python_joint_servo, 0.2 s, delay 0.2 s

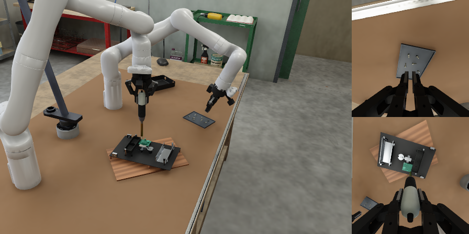R joints 58 26 11 84 -5 71 -118, 363 42 251, 0 0 -100, -95 -31 0, 30. L joints -8 57 -8 59 9 84 8, 586 385 86, -34 3 -94, -15 -99 2, 8. Camera 830 -972 829, -25 82 -51, 94 33 6
right.servo_j([1.009, 0.451, 0.188, 1.465, -0.082, 1.235, -2.065])
right.gripper.move(0.030)
left.servo_j([-0.133, 1.000, -0.143, 1.036, 0.164, 1.466, 0.142])
left.gripper.move(0.008)

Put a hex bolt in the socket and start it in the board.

right.servo_j([1.008, 0.450, 0.189, 1.463, -0.083, 1.237, -2.065])
right.gripper.move(0.021)
left.servo_j([-0.126, 1.041, -0.128, 1.067, 0.170, 1.385, 0.114])
left.gripper.move(0.009)
